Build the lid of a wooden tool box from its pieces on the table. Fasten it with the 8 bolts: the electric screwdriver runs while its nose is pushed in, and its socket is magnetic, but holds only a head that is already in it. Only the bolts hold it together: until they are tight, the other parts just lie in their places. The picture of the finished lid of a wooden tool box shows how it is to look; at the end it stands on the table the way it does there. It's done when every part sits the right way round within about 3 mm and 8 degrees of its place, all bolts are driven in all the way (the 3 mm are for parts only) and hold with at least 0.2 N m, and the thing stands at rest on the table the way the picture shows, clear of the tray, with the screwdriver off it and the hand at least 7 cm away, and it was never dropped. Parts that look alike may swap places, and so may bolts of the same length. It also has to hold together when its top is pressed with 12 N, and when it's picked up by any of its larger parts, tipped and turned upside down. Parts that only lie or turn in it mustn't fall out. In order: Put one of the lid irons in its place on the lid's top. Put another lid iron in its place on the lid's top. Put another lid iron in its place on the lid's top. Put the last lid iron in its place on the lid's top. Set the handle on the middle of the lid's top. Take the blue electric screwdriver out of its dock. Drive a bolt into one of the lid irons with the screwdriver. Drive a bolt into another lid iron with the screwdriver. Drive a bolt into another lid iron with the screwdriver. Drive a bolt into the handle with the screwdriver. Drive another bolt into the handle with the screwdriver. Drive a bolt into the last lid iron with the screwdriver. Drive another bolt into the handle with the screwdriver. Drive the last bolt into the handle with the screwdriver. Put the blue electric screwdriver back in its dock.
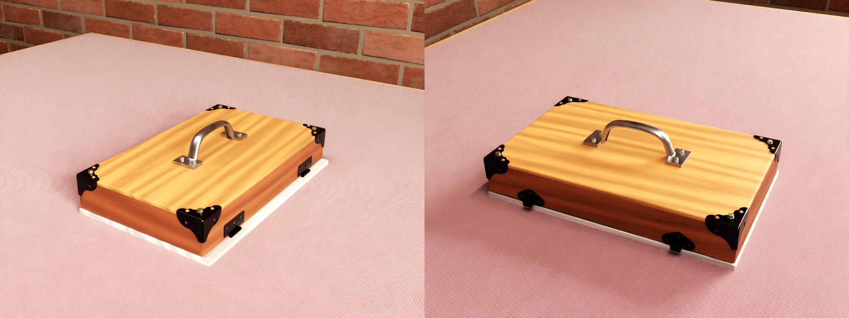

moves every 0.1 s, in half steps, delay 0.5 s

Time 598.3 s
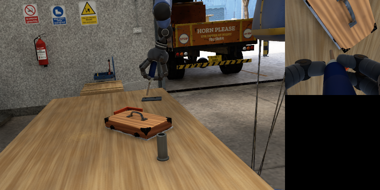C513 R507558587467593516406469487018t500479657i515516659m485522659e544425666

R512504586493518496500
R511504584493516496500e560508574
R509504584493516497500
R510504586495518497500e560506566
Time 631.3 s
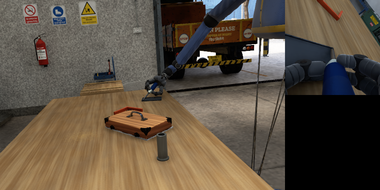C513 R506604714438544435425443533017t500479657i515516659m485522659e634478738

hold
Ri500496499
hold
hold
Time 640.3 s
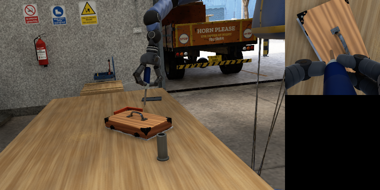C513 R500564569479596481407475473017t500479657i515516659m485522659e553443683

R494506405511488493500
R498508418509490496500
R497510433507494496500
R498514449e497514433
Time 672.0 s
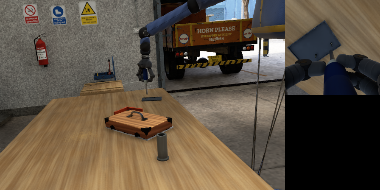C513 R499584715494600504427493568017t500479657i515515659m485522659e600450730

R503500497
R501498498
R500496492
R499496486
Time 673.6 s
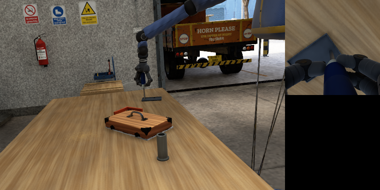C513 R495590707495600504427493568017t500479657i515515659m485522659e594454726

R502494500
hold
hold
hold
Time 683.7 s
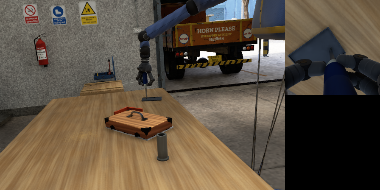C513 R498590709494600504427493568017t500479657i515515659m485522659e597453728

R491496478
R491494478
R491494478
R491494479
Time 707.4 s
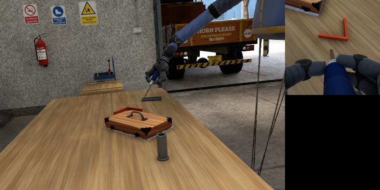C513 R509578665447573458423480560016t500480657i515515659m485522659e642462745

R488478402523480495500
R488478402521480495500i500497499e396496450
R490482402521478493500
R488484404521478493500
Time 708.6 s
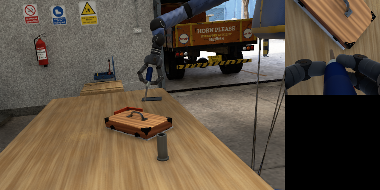C513 R502568606471593479404471506016t500480657i515515659m485522659e584461716

R490494404516478490500e428484385
R490496404514478491500
R491500410512480491500i500496498e440468383
R492504420510482491500e448458389
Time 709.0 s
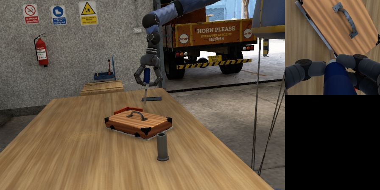C513 R500568586480597487403478486016t500480657i515515659m485522659e563458695

R493506434507488494500
R498510447505492497500
R501512467
R502510481
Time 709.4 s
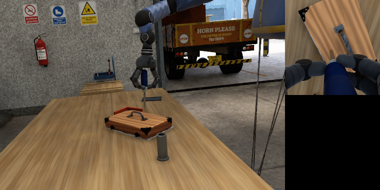C513 R498568566489599495406488468016t500480657i515515659m485522659e547455670

R502506491
R501502496
hold
hold
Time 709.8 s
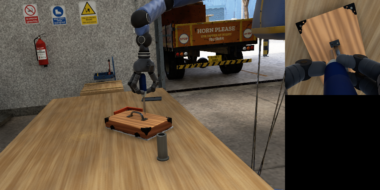C513 R496570553493600499409493459016t500480657i515515659m485522659e539450650

hold
R501496498
hold
hold
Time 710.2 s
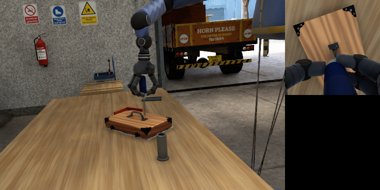C513 R496572552493600499409493459016t500480657i515515659m485522659e539452647

hold
hold
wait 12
R503496497
R505500495e499500496
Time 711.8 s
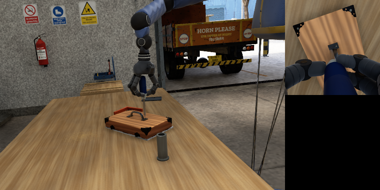C513 R496573552493600499409493459016t500480657i515515659m485522659e539452647

R504504493
R503506493
R503504495
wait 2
R501496498
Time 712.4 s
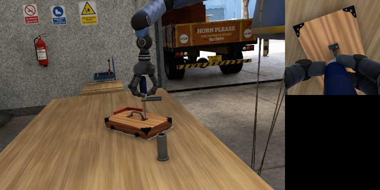C513 R496573551493600499409493459016t500480657i515515659m485522659e539452647

hold
hold
hold
hold
hold
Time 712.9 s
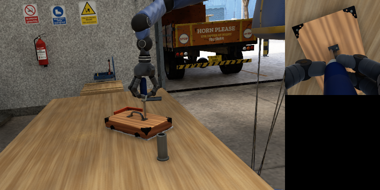C513 R496575551493600499409493459016t500480657i515515659m485522659e539453646

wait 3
R503498497
hold
hold
R501496498
hold
hold
R503498497
hold
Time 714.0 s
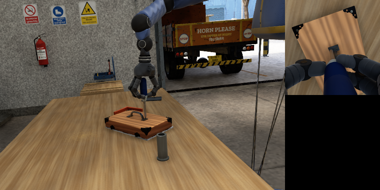C513 R496575551493600499409493459016t500480657i515515659m485522659e539453646

hold
R502496500
hold
R500498500
hold
R500496498
R499496496m500483491
hold
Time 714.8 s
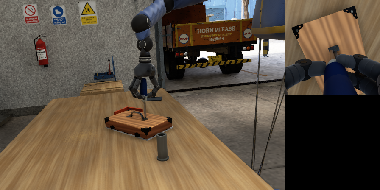C513 R497575551493600499409493459016t500480657i515515659m485522659e539453646

R503498495
hold
R505498495
R505496497
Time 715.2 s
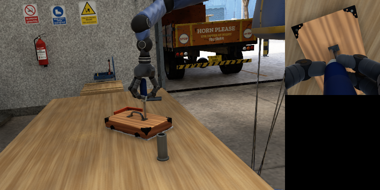C513 R496576551493600499409493459016t500480657i515515659m485522659e539453646

R506496499
R504496501
R502498501
R500498502
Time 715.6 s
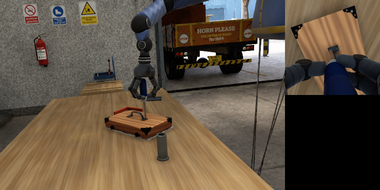C513 R496576550493600499409493459016t500480657i515515659m485522659e539454646

hold
R498496499
R497496497
hold
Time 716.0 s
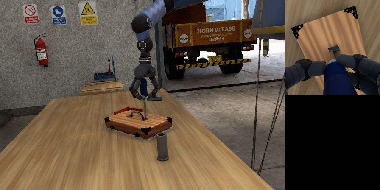C513 R497576551493600499409493459016t500480657i515515659m485522659e539454646

R501498496
hold
R503496497
hold
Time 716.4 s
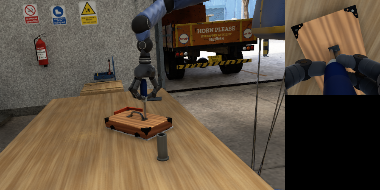C513 R496576551493600499409493459016t500480657i515515659m485522659e539454646

hold
hold
hold
hold
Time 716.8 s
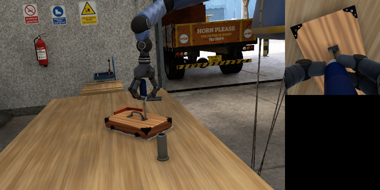C513 R496576551493600499409493459016t500480657i515515659m485522659e539454646

R503498497
hold
R504500499
R502500500
hold
R501500498
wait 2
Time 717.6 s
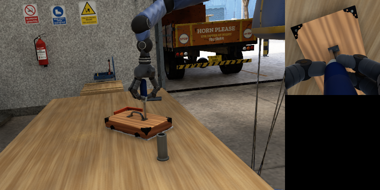C513 R496576551493600499409493459016t500480657i515515659m485522659e539454646

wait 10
R501504498
R501506498
R504506499
R502506500
hold
hold
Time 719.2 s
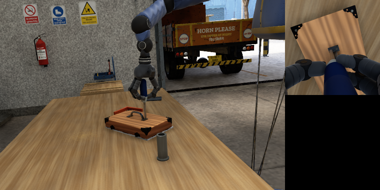C513 R496576551493600499409493459016t500480657i515515659m485522659e539454646

hold
hold
hold
hold
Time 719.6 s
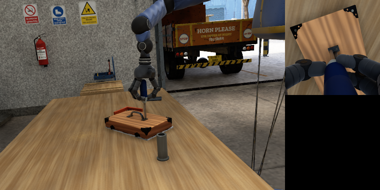C513 R496577551493600499409493459016t500480656i515515659m485522659e539455646

R504504499
hold
R501504498
R501504498
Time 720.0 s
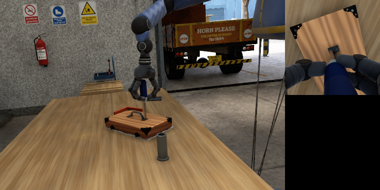C513 R496577551493600499409493459016t500480656i515515659m485522659e539455646

hold
hold
hold
hold
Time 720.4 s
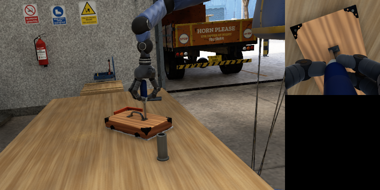C513 R496577551493600499409493459016t500480656i515515659m485522659e539455646

hold
R501504498
hold
hold
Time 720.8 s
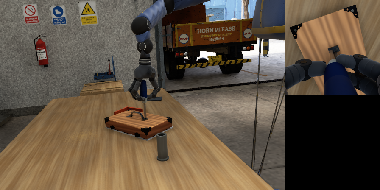C513 R496578551493600499409493459016t500480656i515515659m485522659e539455646

hold
R503504497
hold
hold
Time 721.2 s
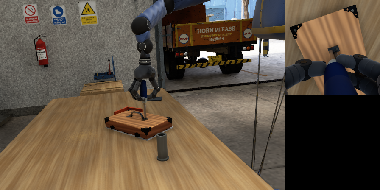C513 R496578551493600499409493459016t500480656i515515659m485522659e539455646

R502504500i500496498
hold
hold
hold
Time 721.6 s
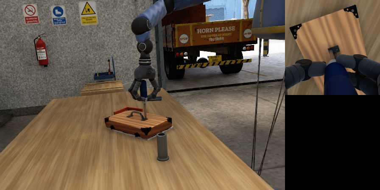C513 R496578550493600499409493459016t500480656i515515659m485522659e539455646

hold
hold
hold
R501504498
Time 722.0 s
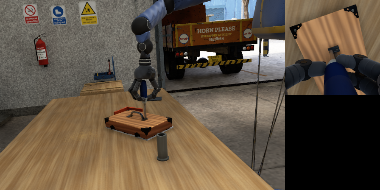C513 R496578551493600499409493459016t500480656i515515658m485522659e539455646

hold
hold
hold
hold
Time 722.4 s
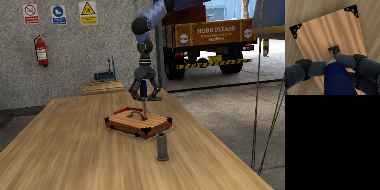C513 R496578551493600499409493459016t500480656i515515658m485522659e539455646

hold
hold
R503504497
hold
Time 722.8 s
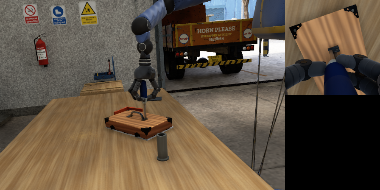C513 R496578551493600499409493459016t500480656i515515658m485522659e539455646

hold
R501504498
hold
hold
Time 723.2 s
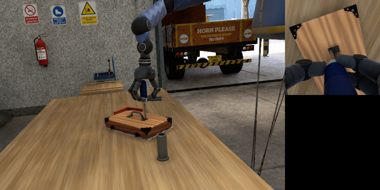C513 R496578551493600499409493459016t500480656i515515658m485522659e539455646

hold
hold
hold
hold
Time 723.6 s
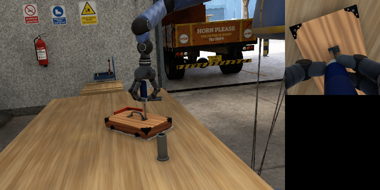C513 R496579551493600499409493459016t500480656i515515658m485522659e539456646

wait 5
R501500498
R501498498
R502494500
R504494501496500501500
R508496508487500507500
R512496518480500511500
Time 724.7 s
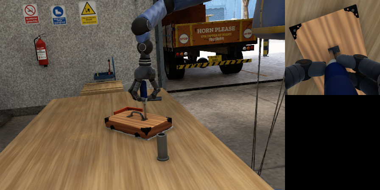C513 R496578551493600499409493459016t500480656i515515658m485522659e539456645

R517498527473500515500
R519502528467500518500e560534628
R519504528467500518500i500495498
R518504525469500517500
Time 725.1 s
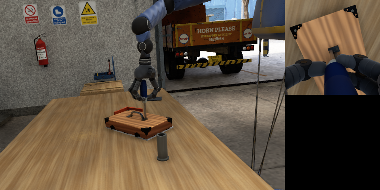C513 R497578551492600497409491460016t500480656i515515659m485522659e539455647

R515500519476500514500
R509492512485500508500
R505482505
R504476501
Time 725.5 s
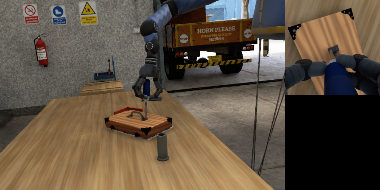C513 R499578556481595477411473463016t500480657i515515659m485522659e548460669

R502474501
R502476501
R502484500
hold
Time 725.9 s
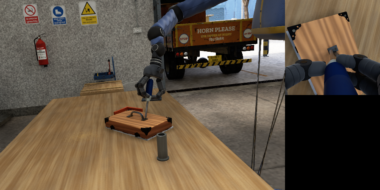C513 R501578559474589464414461468016t500480657i515515659m485522659e560467687

hold
hold
hold
hold
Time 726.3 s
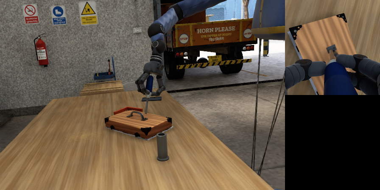C513 R502574560474589464414461468016t500480657i515515659m485522659e561465689

hold
hold
hold
hold
hold
hold
hold
hold
hold
hold
hold
hold
hold
hold
hold
Ri500495497
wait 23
R502494500
R504492507e504492509
R505490519500502500500
R508486543501506498500
R511482567503510493500e529480547
R512478588502514491500
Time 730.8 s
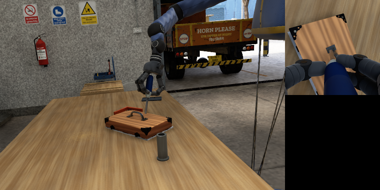C513 R502574560474589464414461468016t500480657i515515659m485522659e561465689

R512480604504520489500e545472561
R514484612503522487500
R514486614505524487500e547474559
R513490616505526487500
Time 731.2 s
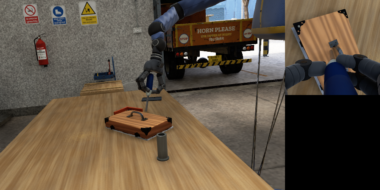C513 R503572567474590465412463470016t500480657i515515659m485522659e563463693

R508488615505526487500e547474551
R510490615505526487500
R510494615505526487500e547478543
R513498616507528488500
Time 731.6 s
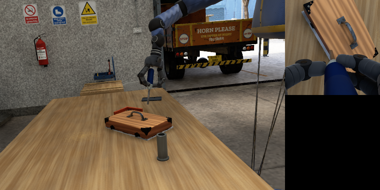C513 R505569590476592470406470483016t500480657i515515659m485522659e572457706

R511496617507528488500e545482537
R513500616507526488500
R511498617508526490500e542484531
R513502616508528492500
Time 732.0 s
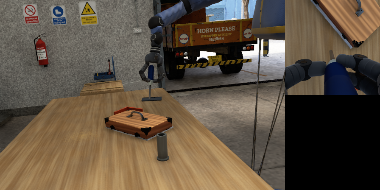C513 R507568616480595477402480502016t500480657i515515659m485522659e583452718

R513502616508528492500e541490527
R512504614508526492500
R511504617508528492500e534492521
R512508614508528492500
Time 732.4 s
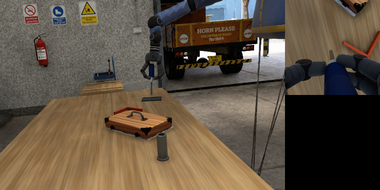C513 R510568642484598484403488521016t500480657i515515659m485522659e594449726

R512512614509528494500t500512495e528498514
R512516612509526494500
R511520608509526494500
R510526598509524496500t500512494e512508506
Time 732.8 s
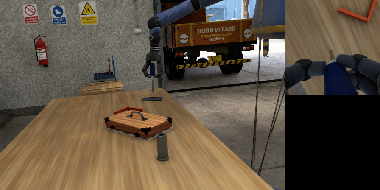C513 R512570668488599492409492540016t500480657i515515659m485522659e603446733

R510526588508520498500
R508524568506514499500
R509522549504508499500
R506516527504504499500
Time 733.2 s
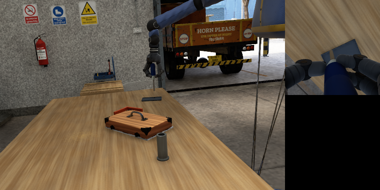C513 R514574693492600499418494558016t500480657i515515659m485522659e610445736

R503508514
hold
R502496500
hold
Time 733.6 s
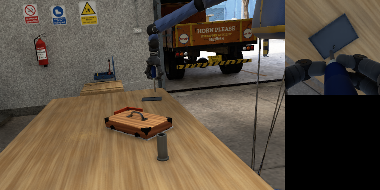C513 R516581711495600504427494568016t500480657i515515659m485522659e613447738

R503496497
hold
hold
hold
